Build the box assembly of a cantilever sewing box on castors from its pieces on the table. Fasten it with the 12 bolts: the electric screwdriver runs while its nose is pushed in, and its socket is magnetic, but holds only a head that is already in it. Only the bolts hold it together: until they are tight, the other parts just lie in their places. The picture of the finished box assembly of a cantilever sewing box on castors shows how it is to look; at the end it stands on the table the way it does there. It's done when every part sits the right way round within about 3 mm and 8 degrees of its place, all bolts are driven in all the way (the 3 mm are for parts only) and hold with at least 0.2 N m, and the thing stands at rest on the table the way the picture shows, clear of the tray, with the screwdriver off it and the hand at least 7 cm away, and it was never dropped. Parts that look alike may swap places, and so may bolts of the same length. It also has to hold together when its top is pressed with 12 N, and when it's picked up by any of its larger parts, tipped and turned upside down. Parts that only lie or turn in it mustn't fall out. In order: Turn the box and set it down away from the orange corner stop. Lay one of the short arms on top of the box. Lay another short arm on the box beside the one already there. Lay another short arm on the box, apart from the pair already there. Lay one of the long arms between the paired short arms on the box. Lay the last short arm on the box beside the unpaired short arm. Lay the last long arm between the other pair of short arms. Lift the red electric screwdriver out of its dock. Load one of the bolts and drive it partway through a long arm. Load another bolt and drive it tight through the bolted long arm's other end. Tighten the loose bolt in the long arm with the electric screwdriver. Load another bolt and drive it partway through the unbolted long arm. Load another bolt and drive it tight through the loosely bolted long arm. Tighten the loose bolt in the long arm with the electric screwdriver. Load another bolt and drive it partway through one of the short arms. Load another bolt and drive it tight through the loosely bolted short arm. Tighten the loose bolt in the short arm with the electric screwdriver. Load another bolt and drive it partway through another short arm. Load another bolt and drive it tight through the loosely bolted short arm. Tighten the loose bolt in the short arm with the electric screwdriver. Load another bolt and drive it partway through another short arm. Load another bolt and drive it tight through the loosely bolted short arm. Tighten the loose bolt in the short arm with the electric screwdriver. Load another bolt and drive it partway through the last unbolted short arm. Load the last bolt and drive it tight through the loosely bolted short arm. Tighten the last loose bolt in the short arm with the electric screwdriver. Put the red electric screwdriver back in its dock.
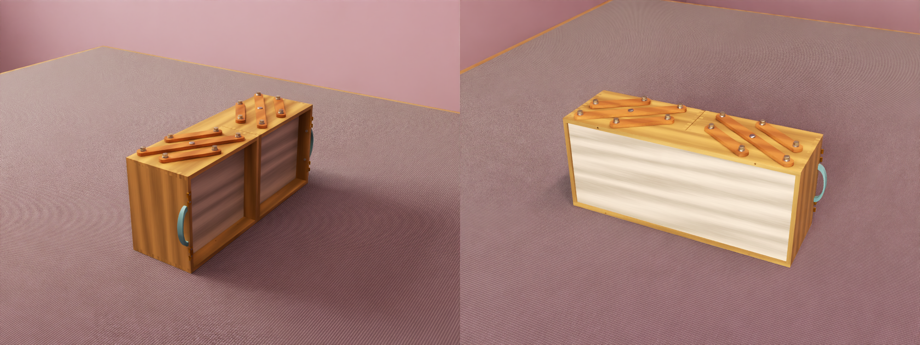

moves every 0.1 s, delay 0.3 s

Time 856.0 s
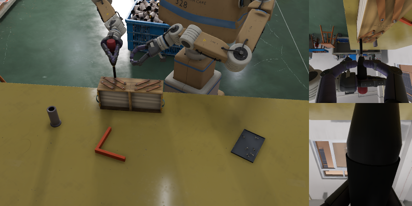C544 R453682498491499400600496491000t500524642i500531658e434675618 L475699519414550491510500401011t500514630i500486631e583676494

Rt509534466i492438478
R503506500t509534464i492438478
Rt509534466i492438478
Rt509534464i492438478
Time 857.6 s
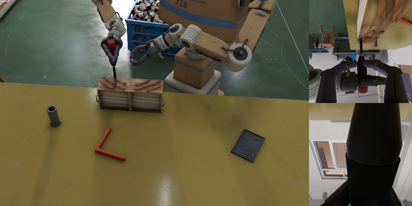C544 R453682498491499400600496491000t500524643i500531658e434675618 L475699519414550491510500401011t500514630i500486631e583676494

R503497500500500502500t509534464i492438478
R503496500501500503500t509534466i492438478
R503497500t509534466i492438478 L502498501
R503498500500500502500t509533466i492438478
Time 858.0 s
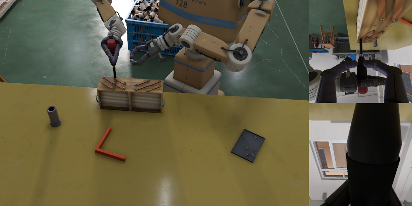C544 R454682498491500400600497491000t500524642i500531658e434675618 L475699519414550491510500401011t500514630i500486631e583676494

R502498500t509534464i492438478
Rt509534466i492438478
Rt509534466i492438478
Rt509534464i492438478
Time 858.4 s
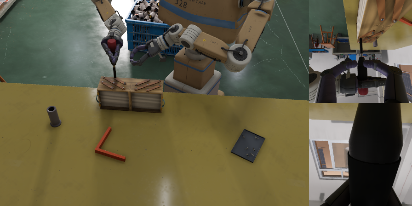C544 R454681498491501400600500491000t500524643i500531658e433674618 L475699519414550491510500401011t500514630i500486631e583676494

Rt509534464i492438478
Rt509534466i492438478
Rt509534466i492438478
Rt509533466i492438478
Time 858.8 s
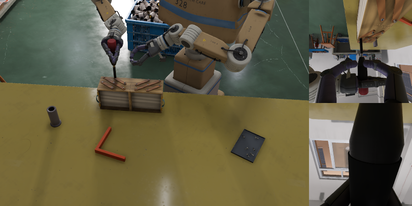C544 R454681498491501400600500491000t500524642i500531658e433674618 L475699519414550491510500401011t500514630i500486631e583676494

Rt509534464i492438478
Rt509534466i492438478
Rt509534466i492438478
Rt509534464i492438478
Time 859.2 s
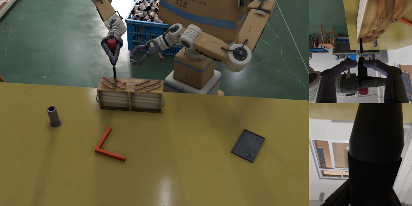C544 R454681498491501400600500491000t500524643i500531658e433674618 L475699519414550491510500401011t500514630i500486631e583676494

Rt509534464i492438478
Rt509534466i492438478
Rt509534466i492438478
Rt509533466i492438478
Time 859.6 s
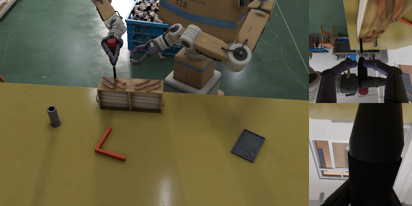C544 R454681498491501400600500491000t500524642i500531658e433674618 L475699519414550491510500401011t500514630i500486631e583676494

Rt509534464i492438478
Rt509534466i492438478
Rt509534466i492438478
Rt509534464i492438478
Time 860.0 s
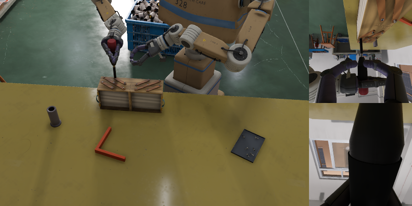C544 R454681498491501400600500491000t500524643i500531658e433674618 L475699519414550491510500401011t500514630i500486631e583676494

Rt509534464i492438478
Rt509534466i492438478
Rt509534466i492438478
Rt509533466i492438478
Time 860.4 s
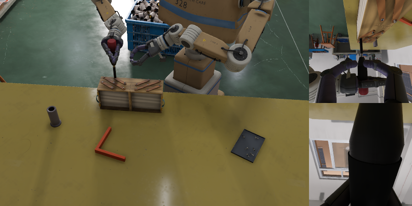C544 R454681498491501400600500491000t500524642i500531658e433674618 L475699519414550491510500401011t500514630i500486631e583676494

Rt509534464i492438478
Rt509534466i492438478
Rt509534466i492438478
Rt509534464i492438478
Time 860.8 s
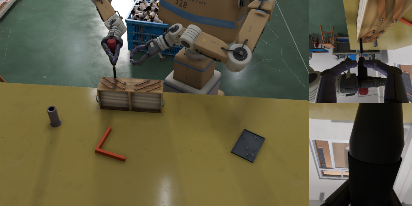C544 R454681498491501400600500491000t500524643i500531658e433674618 L475699519414550491510500401011t500514630i500486631e583676494

Rt509534464i492438478
Rt509534466i492438478
Rt509534466i492438478
Rt509533466i492438478
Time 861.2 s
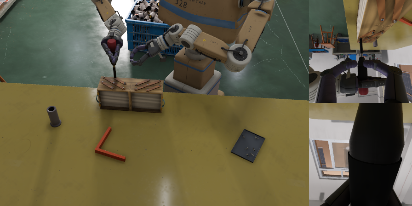C544 R454681498491501400600500491000t500524642i500531658e433674618 L475699519414550491510500401011t500514630i500486631e583676494

Rt509534464i492438478
R502499500501500501500t509534466i492438478
R503500498503500501500t509534466i492438478
R506503491507500503500t509534464i492438478
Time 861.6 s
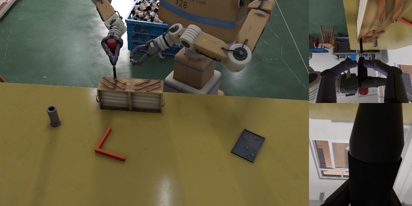C544 R454681498491501400600500491000t500524643i500531658e433674618 L475699519414550491510500401011t500514630i500486631e583676494

R509506485511500505500t509534464i492438478e498487480
R511509481515500507500t509534466i492438478
R512510481516500508500t509534466i492438478
R511512481516500508500t509533466i492438478
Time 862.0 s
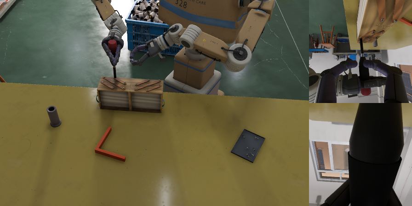C544 R455683495491507401600504491000t500524643i500531658e433673616 L475699519414550491510500401011t500514630i500486631e583676494

R510513481516500507500t509534464i492438478
R508510485514500506500t509534466i492438478
R506506490510500505500t509534466i492438478
R504498496505500503500t509534464i492438478
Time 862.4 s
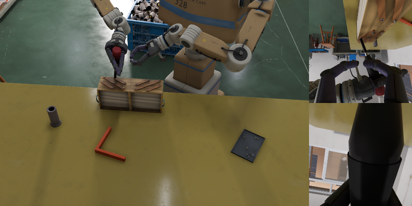C544 R459688487489527404598516494000t500524643i500531658e434666605 L475699519414550491510500401011t500514630i500486631e583676494

R502492499t509534464i492438478
R503488501499498498500t509534466i492438478
R505487503497496497500t509534466i492438478
R507488505495494496500t509533466i492438478
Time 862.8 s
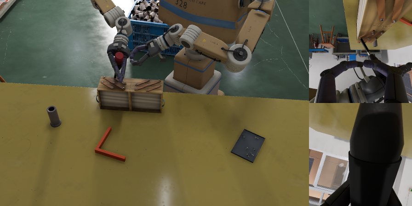C544 R461691483487538408597523496000t500524642i500531658e436663597 L475699519414550491510500401011t500514630i500486631e583676494

R509489506493492495500t509534464i492438478
R510489505492491494500t509534466i492438478
R510489505491490494500t509534466i492438478
R510490505491490494500t509534464i492438478
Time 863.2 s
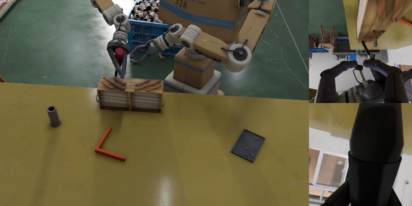C544 R463687485494533406598518501000t500524643i500531658e435662599 L475699519414550491510500401011t500514630i500486631e583676494

R510490505491490494500t509534464i492438478
R509489505492490494500t509534466i492438478
R509490505492490494500t509534466i492438478
R510490505492490494500t509533466i492438478
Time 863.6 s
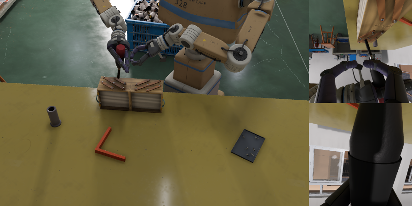C544 R467683486510520403599510512000t500524642i500531658e433665605 L475699519414550491510500401011t500514630i500486631e583676494

R510492506493490494500t509534464i492438478
R509494505495492495500t509534466i492438478
R508497503496494497500t509534466i492438478
R505499501t509534464i492438478
